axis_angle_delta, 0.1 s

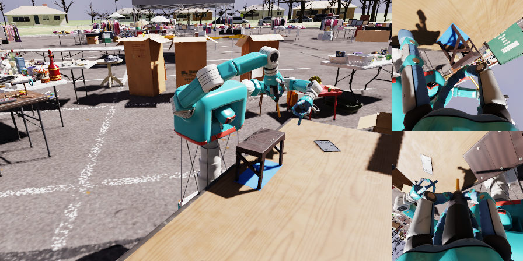R 416 21 376, 0 41 -91, -97 -24 -11, 28, tips 0 -20 122, 20 0 123, 0 21 122, -20 0 122. L 441 234 221, 1 -83 -55, 99 8 -10, 0, tips 0 6 110, 90 0 114, 0 -5 110, -90 0 114. Base. Camera 1070 -1144 722, -67 64 -38, 70 71 -2

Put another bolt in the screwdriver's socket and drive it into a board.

right position: -1.0 -4.2 -0.2; rotation: -0.99 0.06 -0.12 12.1; gripper: 1.3; thumb: 0.1 2.3 -1.3; index: -3.4 0.1 -2.4; middle: 0.4 -3.3 -2.3; ring: 3.0 0.0 -1.8
left position: 0.9 1.8 -1.2; rotation: 0.60 0.62 0.51 13.8; thumb: 0.0 -0.1 0.0; index: 0.3 0.0 -0.3; middle: 0.0 0.1 -0.1; ring: -0.2 0.0 -0.2
